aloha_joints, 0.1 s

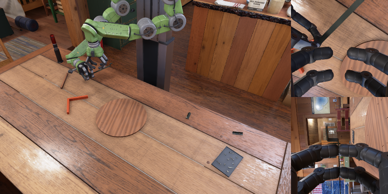R joints 29 -17 60 15 127 -127 103, 436 -120 931, 26 96 -1, -1 -1 -100, 0, tips 18 -7 129, 18 6 130, -18 6 130, -18 -7 130. L joints -41 -18 86 37 48 -131 27, 399 -81 986, -1 -2 -100, -48 87 -1, 17, tips 18 17 131, 18 -17 130, -18 -16 130, -18 16 130. Torso joints 802. Base. Camera 1108 758 1710, -61 -42 -68, -56 83 0
[-0.709, -0.320, 1.500, 0.638, 0.840, -2.278, 0.477, 0.14, 0.018, 0.017, 0.131, 0.018, -0.017, 0.130, -0.018, -0.016, 0.130, -0.018, 0.016, 0.130, 0.513, -0.293, 1.043, 0.260, 2.210, -2.213, 1.789, 0.00, 0.018, -0.007, 0.129, 0.018, 0.006, 0.130, -0.018, 0.006, 0.130, -0.018, -0.007, 0.130, 0.802, 0.000, 0.000, 0.000]

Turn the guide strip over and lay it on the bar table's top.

[-0.666, -0.280, 1.516, 0.561, 0.816, -2.245, 0.715, 0.15, 0.018, 0.017, 0.131, 0.018, -0.017, 0.130, -0.018, -0.017, 0.131, -0.018, 0.017, 0.130, 0.513, -0.296, 1.048, 0.261, 2.211, -2.214, 1.793, 0.00, 0.018, 0.000, 0.125, 0.018, -0.006, 0.122, -0.018, -0.006, 0.122, -0.018, 0.006, 0.121, 0.802, 0.000, 0.000, 0.000]
